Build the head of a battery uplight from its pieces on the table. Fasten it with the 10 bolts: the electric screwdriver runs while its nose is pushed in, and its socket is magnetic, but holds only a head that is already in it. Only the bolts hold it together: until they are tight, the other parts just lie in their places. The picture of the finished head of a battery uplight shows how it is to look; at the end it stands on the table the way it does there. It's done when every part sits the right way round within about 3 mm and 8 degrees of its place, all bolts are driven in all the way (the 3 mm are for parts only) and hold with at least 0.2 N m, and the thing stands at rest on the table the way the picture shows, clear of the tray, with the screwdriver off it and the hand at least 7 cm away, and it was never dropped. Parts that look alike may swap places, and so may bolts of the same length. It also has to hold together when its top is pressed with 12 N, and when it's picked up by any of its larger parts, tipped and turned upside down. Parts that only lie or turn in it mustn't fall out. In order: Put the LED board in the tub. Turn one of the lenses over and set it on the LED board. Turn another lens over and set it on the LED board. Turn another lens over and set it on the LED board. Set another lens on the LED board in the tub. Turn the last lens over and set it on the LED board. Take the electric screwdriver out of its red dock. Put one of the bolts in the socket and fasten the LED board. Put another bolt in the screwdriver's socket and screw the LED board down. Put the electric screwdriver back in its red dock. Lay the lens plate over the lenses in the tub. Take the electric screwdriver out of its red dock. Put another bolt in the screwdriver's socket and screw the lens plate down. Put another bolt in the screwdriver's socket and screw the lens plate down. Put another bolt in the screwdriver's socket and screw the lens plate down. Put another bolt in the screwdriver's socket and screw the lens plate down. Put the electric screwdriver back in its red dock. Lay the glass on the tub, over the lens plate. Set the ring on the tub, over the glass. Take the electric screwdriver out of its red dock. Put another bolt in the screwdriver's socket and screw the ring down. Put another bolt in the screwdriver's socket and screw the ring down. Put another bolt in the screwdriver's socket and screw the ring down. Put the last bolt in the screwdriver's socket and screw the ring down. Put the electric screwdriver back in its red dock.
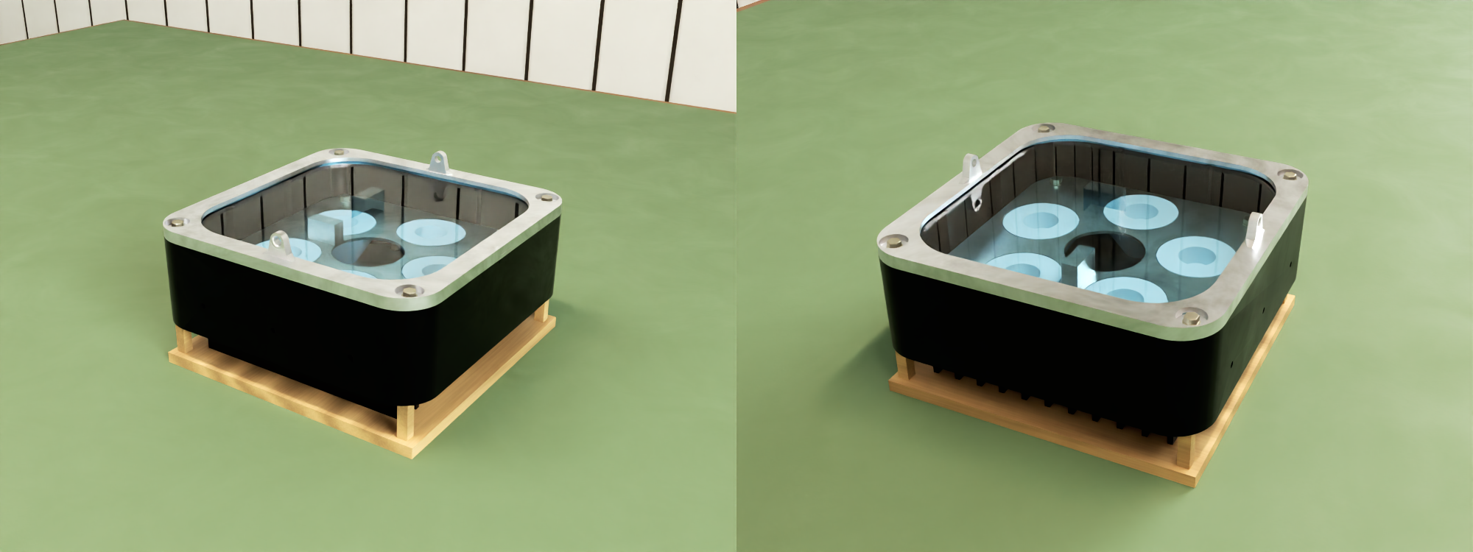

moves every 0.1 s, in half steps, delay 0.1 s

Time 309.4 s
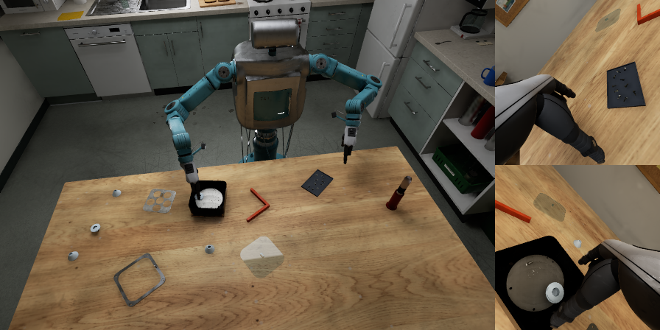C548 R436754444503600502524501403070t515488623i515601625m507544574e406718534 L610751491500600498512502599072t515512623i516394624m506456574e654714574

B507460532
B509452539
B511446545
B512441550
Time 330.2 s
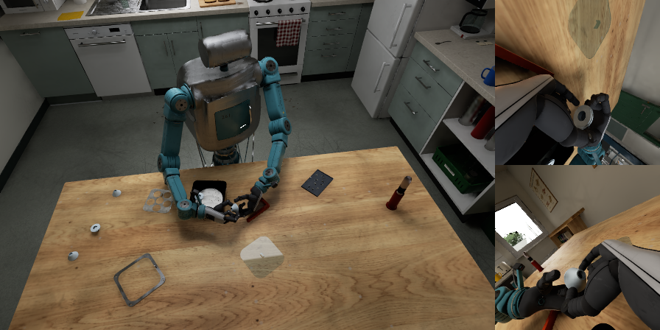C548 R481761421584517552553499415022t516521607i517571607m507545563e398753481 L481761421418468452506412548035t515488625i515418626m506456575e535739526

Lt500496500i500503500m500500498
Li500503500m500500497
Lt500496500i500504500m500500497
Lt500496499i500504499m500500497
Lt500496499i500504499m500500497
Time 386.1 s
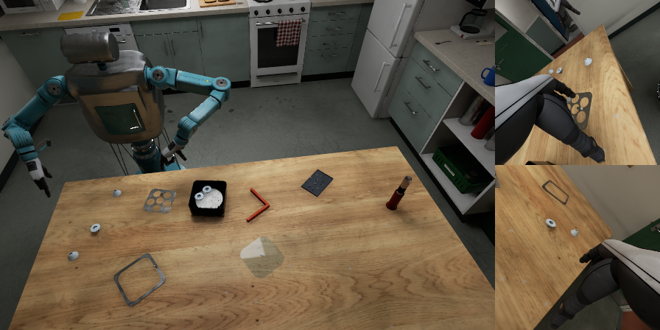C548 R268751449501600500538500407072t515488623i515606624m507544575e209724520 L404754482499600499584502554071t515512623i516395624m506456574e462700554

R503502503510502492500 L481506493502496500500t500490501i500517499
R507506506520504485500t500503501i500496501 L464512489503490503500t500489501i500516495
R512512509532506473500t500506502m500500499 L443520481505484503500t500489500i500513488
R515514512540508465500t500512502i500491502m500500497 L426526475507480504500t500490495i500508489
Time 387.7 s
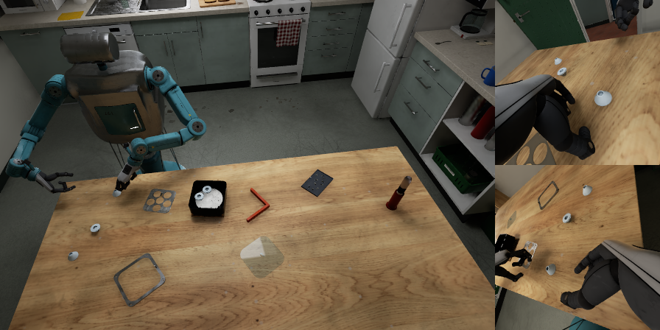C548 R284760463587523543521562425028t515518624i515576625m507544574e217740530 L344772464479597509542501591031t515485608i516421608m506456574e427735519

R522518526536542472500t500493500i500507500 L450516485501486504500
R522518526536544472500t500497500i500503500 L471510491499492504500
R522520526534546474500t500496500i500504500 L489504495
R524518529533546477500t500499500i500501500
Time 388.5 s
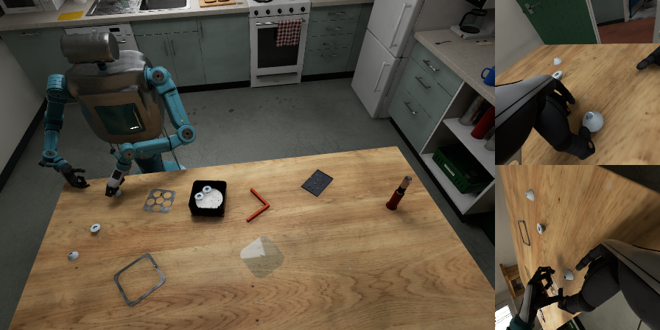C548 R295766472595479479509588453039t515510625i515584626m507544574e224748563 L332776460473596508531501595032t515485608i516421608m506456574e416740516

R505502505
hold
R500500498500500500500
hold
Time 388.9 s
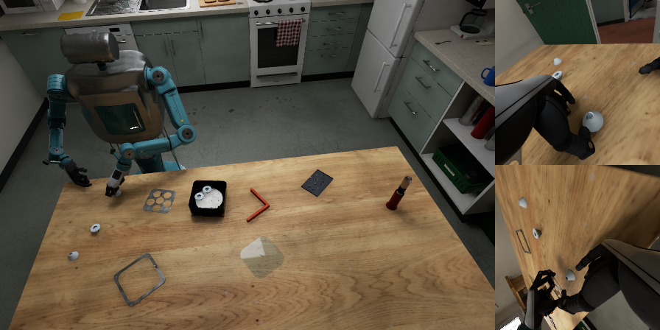C548 R296766473592477470509590457039t515510625i515583626m507544574e226748566 L332776460473596507531501595032t515485608i516421608m506456574e416740516

R500500500
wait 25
L500502500
L498506501
L496514501
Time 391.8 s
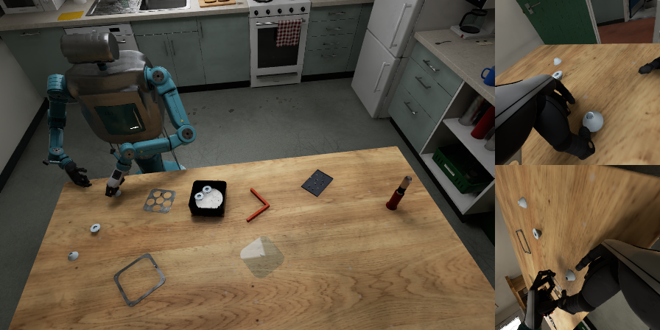C548 R296766472592477470509590457039t515510625i515583626m507544574e226748566 L332776460473596507531501595032t515485608i516421608m506456574e416740516

L493524502
L489530503
L489532503
L493532502
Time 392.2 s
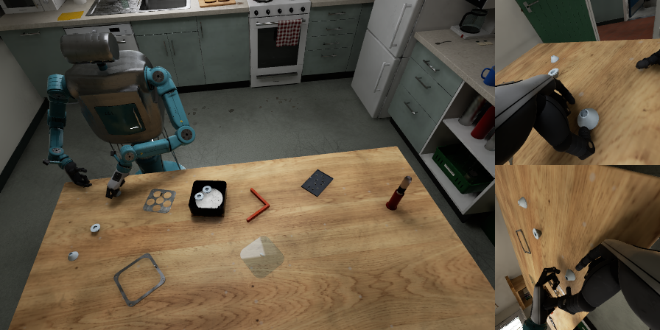C548 R296766472592477470509590457039t515510625i515583626m507544574e226748566 L331781460473596508531501595032t515485608i516421608m506456574e414742518

L495524503
L496516501
hold
hold
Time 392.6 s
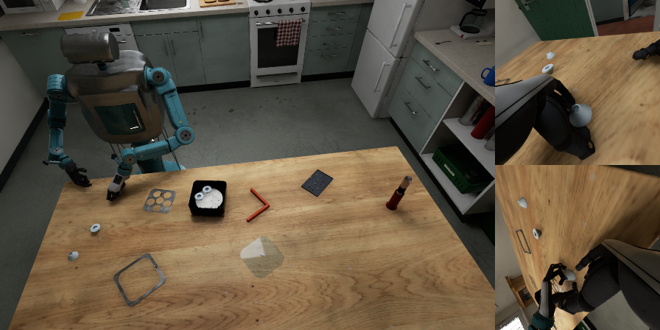C548 R296766472592477470509590457039t515510625i515583626m507544574e226748566 L329786461473596507531501595032t515485608i516421608m506456574e412744519

Lt501500500
hold
L500504500
hold
hold
L500506500
L500508500
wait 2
Lt500499500i500501499
Li500501500
Lt500496499i500504499m500500498
L500508500t500492499i501507498m500500497
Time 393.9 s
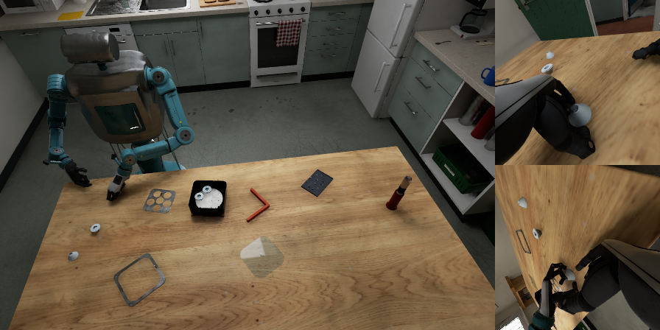C548 R296766473592477470509590457039t515510625i515583626m507544574e226748566 L329786461473596508531501595030t516484607i516422608m506456574e412744519

Lt501490498i502509497m500500497
Li501507498m500500497
Lt500493498i500505499m500500497
L500506500t500492499i500506499m500500497
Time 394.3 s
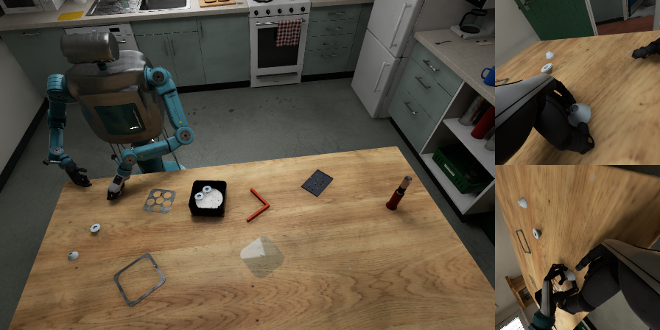C548 R296766473592477470509590457039t515510625i515583626m507544574e226748566 L329787461473596508531501595022t517479606i517428606m506456570e412744519

L500508500m500500497
Lt500491498i501507498m500500497
Lt500493499i501506499m500500497
Lt500491498i501507498m500500497
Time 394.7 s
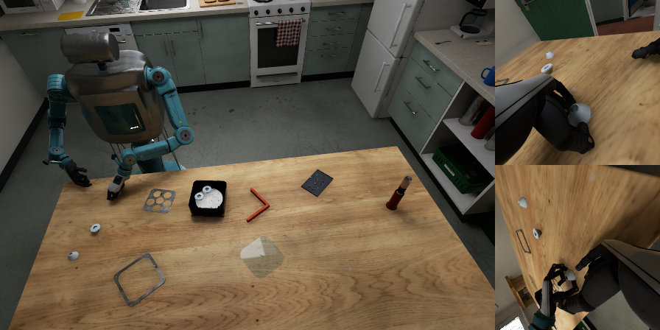C548 R296766473592477470509590457039t515510625i515583626m507544574e226748566 L329786461473596507531501595022t517479606i517428607m506456566e412744519

Li501508498
Lt500490498m500499498
hold
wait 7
Le451554554
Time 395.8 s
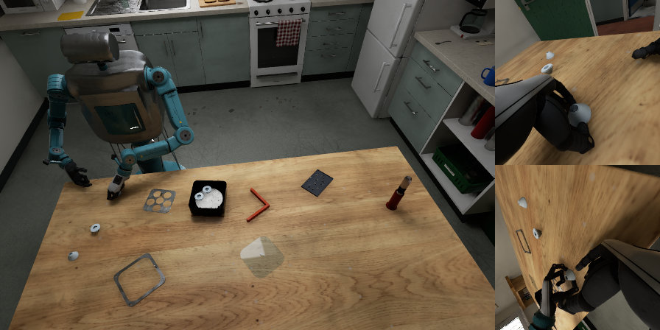C548 R296766473592477470509590457039t515510625i515583626m507544574e226748566 L329786461473596507531501595022t517479606i517428607m506455563e412744519

hold
L503510503
L504508501500500498500
hold
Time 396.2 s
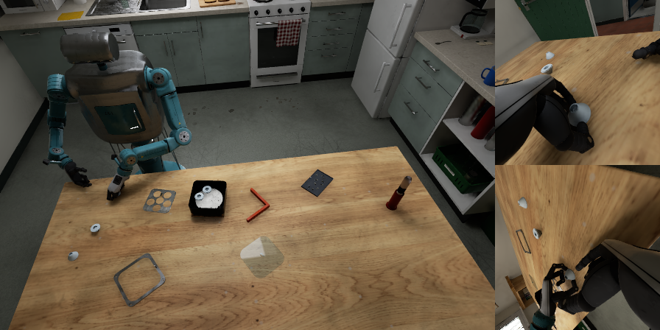C548 R296766473592477470509590457039t515510625i515583626m507544574e226748566 L329786461473596507531501595021t517478606i517428607m506455563e406751526

L502504500t500492498
L502500500
L502494500501500502500
L502488500501500504500
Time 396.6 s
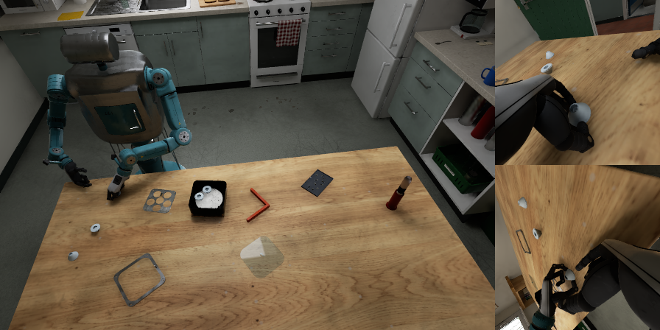C548 R296766472592477470509590457039t515510625i515583626m507544574e226748566 L329786461473596508531501595021t517478607i517428607m506455563e406751526

L502482500503500511500
L500480498506500518500
L500480498508500525500
L500482500509500529500
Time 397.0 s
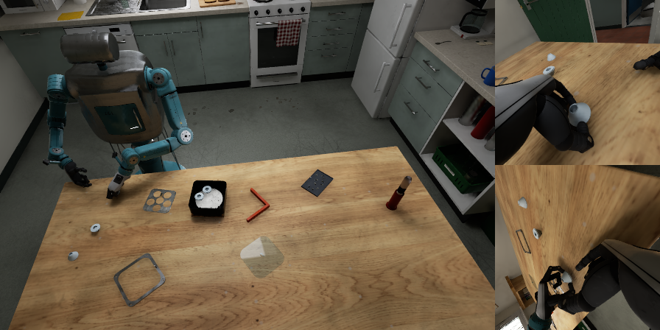C548 R296766472592477470509590457039t515510625i515583626m507544574e226748566 L329782461464593511531501595021t516478607i517428607m506455563e408751526

L502484500510500534500
L502488500511500536500
L502488500513500538500
L502488500513500538500
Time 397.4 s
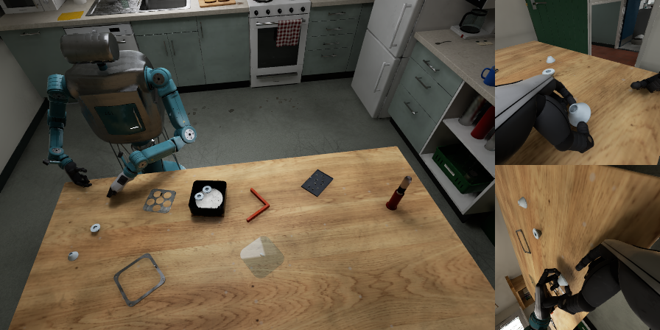C548 R296766472592477470509590457039t515510625i515583626m507544574e226748566 L328778461442579519531500595021t516478607i517428607m506455563e412751529

R505500497 L502488500511500536500
R514502495 L500490500511500536500
R529504491 L500490500511500536500i501508497
R547506485e534524482 L498490500511500536500
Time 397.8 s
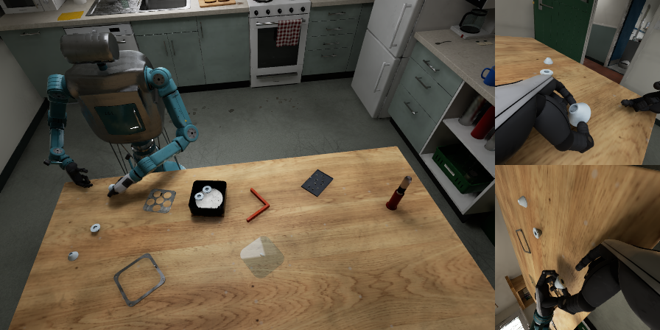C548 R298767472592477470509590457039t515510625i515583626m507544574e227749566 L328775462423559525531500595021t516478607i517428607m506455563e414752532

R556506481 L498490500511500538500
R556506483 L500490502511500538500
R547506485 L500490502513500538500
R540504490 L498488501513500538500
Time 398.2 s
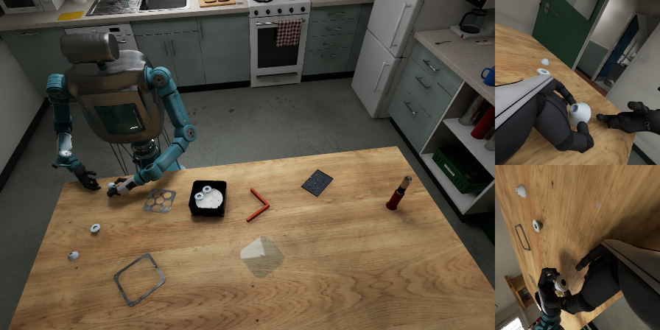C548 R310768468592476470509590457039t515510625i515583626m507544574e234754561 L327772462410533529531500595021t516478607i517428607m506455563e411754535

R534504490 L500490502510500534500
R529504491 L500494502510500527500
R522502493 L498496501508500518500
R514500495 L496496501503500511500
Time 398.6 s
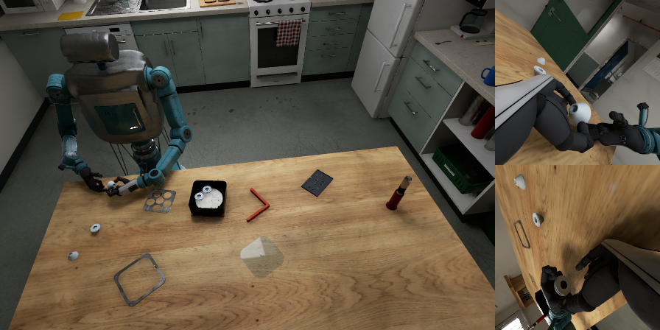C548 R317769466592477470509590457039t515510625i515583626m507544574e240757558 L327769462405509531531500595021t516478607i517428607m506455563e404757537

R507500498
hold
hold
L500500500
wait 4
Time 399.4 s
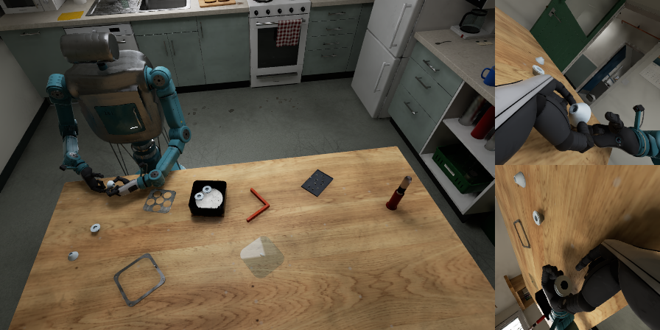C548 R318769465592477470509590457039t515510625i515583626m507544574e242758557 L327768462405506531531500595021t516478607i517428607m506455563e402757537

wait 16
R502500500
R507500498
R514502495
R522502493500502500500
R529500491
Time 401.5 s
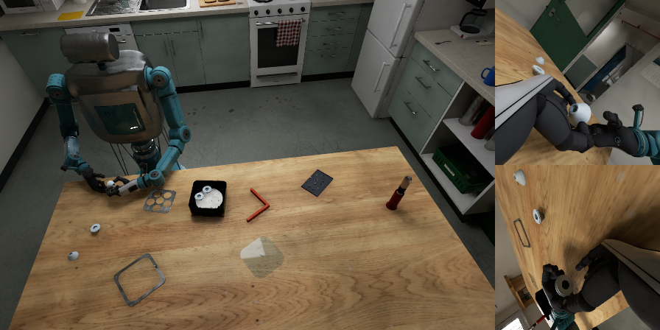C548 R320769465592477470509590457039t515510625i515583626m507544574e243759556 L327768462405506531531500595021t516478607i517428607m506455563e402757537

R530496489
R527496490
R518496494
R511496497
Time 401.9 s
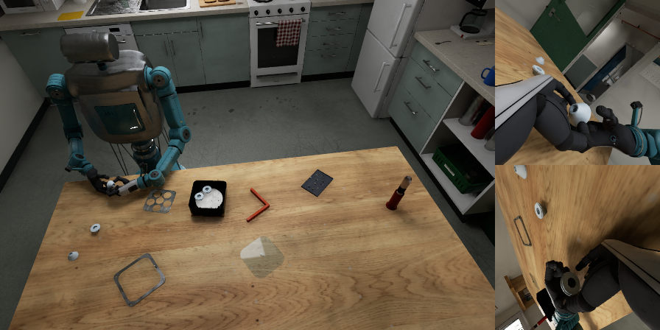C548 R326768462592477469509590457039t515510625i515583626m507544574e249760554 L327768462405506531531500595021t516478607i517428607m506455563e402757537

hold
hold
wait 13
Rt500504500i500496500
hold
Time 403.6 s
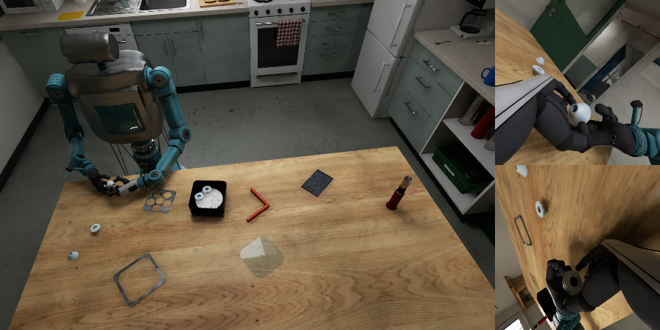C548 R327768462592477469508590457039t515510625i515583626m507544574e250761554 L327768462405506531531500595021t516478607i517428607m506455563e402757537

R500500502t500504500i500496500
Rt500499500i500499500
R500500500t500503500i500496500m500500499
Rt500504500i500496500m500500497
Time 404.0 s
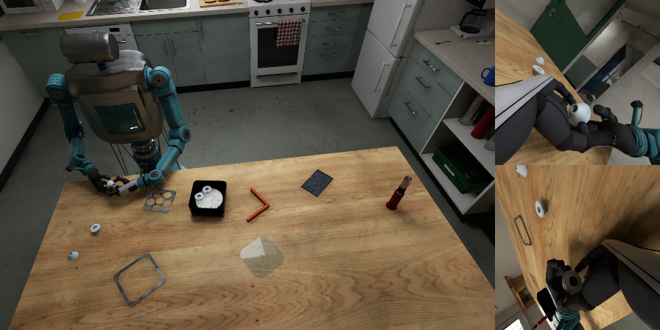C548 R327768462592477469508590457034t515513625i515579626m507544574e250761554 L327768462405506531531500595021t516478607i517428607m506455563e402757537

Ri500496499
Rt500501500i500501500m500500502
Rt500503500i500495500
Rt500505500i500496500
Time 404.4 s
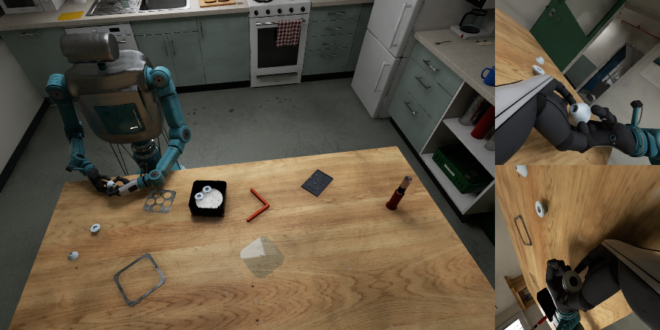C548 R327768462592477469508590457028t515517625i515576625m507544573e250761554 L327768462405506531531500595021t516478607i517428607m506455563e402757537

Ri500495500
Rt500501500i500499500
Rt500504499i501495499m500500499
Rm500500497
Ri500494499
Rm500500497
Rm500500497
Rt500505500
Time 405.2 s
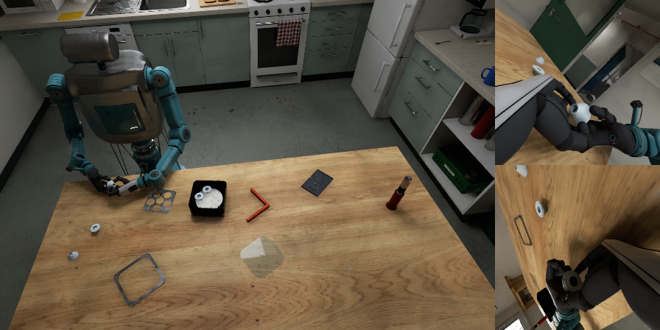C548 R327768462592477469508590457024t515519624i515572625m507544571e250761554 L326768462405506531531500595021t516478607i517429607m506455563e402757537

hold
Rm500500499
hold
hold
Rt500504499
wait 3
